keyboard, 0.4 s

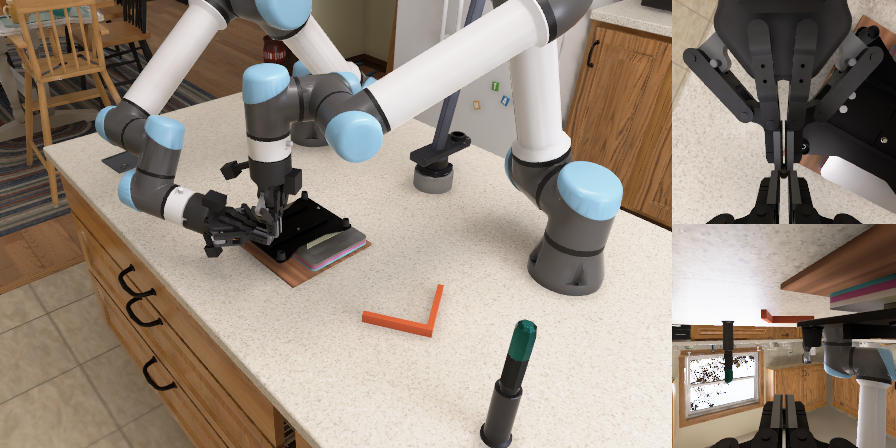R -140 647 903, 93 16 -33, 33 -1 94, 2. L -111 612 892, 0 100 0, 34 0 94, 6. Camera 761, 1 57 82, 100 -1 0

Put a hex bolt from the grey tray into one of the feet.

R> z15 L> x6
